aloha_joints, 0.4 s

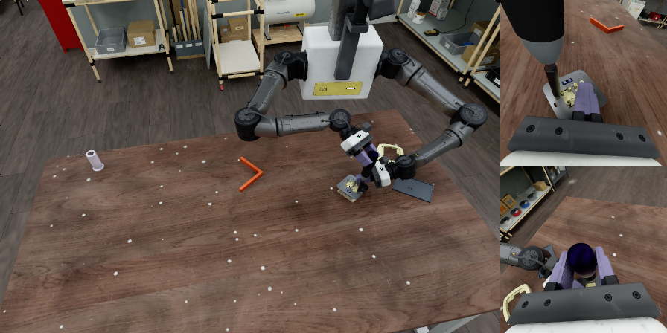R joints 83 30 -81 120 34 -58 -118, 534 25 992, 69 58 -43, 64 -76 0, 37. L joints 75 43 -98 104 -32 23 -82, 493 35 828, 4 -94 -34, -100 -3 -1, 0. Torso joints 202. Base. Camera 1288 -386 1824, -66 -1 -75, 1 100 -2
[1.303, 0.749, -1.709, 1.822, -0.555, 0.401, -1.423, 0.00, 1.457, 0.532, -1.420, 2.091, 0.602, -1.007, -2.062, 0.39, 0.202, 0.000, 0.000, 0.000]

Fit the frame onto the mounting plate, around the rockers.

[1.296, 0.747, -1.713, 1.814, -0.559, 0.404, -1.426, 0.00, 1.453, 0.528, -1.393, 2.090, 0.621, -1.021, -2.083, 0.29, 0.208, 0.000, 0.000, 0.000]
